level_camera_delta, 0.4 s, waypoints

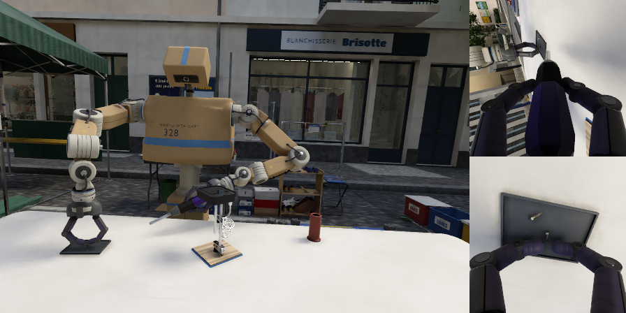R -444 393 688, 0 100 0, 97 0 23, 9, tips 0 -13 130, 0 12 130. L -155 306 843, -82 37 -43, 35 93 14, 27, tips 0 24 146, 0 -20 145. Base. Camera 409, 1 14 99, 100 -4 0

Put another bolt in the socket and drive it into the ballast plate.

R500508502499494500500t500500500i500500501 L500499500500500500485t500474490i500536480 B500500500
